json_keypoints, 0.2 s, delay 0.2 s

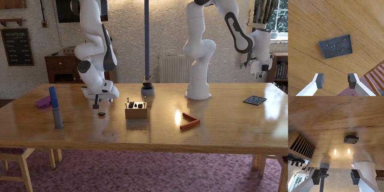R 422 -205 108, -54 15 -83, -18 -98 -6, 58. L 144 719 166, 0 0 -100, -59 81 0, 46. Camera 1678 177 585, -93 -12 -34, -11 99 -4
{"right": {"points": [487.3, -222.6, 207.5, 429.3, -166.4, 110.6, 415.5, -242.9, 105.8]}, "left": {"points": [143.9, 718.8, 285.7, 124.5, 745.4, 165.7, 163.4, 692.1, 165.8]}}

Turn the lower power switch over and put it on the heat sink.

{"right": {"points": [518.8, -267.3, 140.2, 444.3, -206.7, 58.3, 424.8, -282.1, 57.2]}, "left": {"points": [143.9, 718.9, 285.8, 124.6, 745.4, 165.7, 163.5, 692.1, 165.8]}}
